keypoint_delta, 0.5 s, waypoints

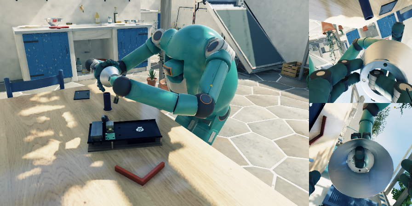R -206 340 1099, 53 0 -85, 42 -87 27, 118, tips 0 -68 145, 12 67 147, -12 67 147. L -153 354 1065, -18 24 95, -93 -36 -8, 0, tips 0 9 145, 12 -4 146, -12 -7 146. Base. Camera 590, 1 39 92, 100 -1 0

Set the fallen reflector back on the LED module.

R505500495501491502494509495t500506500i500494500m500496500 L500500500500499500500499500t500495498i500507497m500502499 B500500500
